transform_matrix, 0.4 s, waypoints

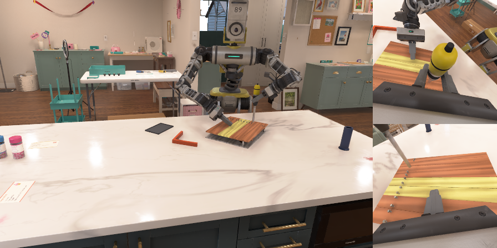R 545 -19 54, 16 80 -58, 98 -19 0, 0. L 500 112 186, -33 -70 -64, -90 43 0, 31. Base. Camera 1980 -114 559, -94 -10 -34, -11 99 2
right matrix: 0.111 0.981 0.157 0.545 0.571 -0.192 0.798 -0.019 0.814 0.001 -0.582 0.054; gripper: 0.000
left matrix: -0.277 -0.901 -0.332 0.500 -0.571 0.433 -0.697 0.112 0.772 -0.003 -0.635 0.186; gripper: 0.031
base: 0.000 0.000 0.000

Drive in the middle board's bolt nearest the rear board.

right matrix: 0.113 0.981 0.155 0.545 0.576 -0.191 0.795 -0.020 0.810 -0.001 -0.587 0.051
left matrix: -0.277 -0.901 -0.333 0.500 -0.571 0.433 -0.698 0.112 0.773 -0.003 -0.634 0.187; gripper: 0.022
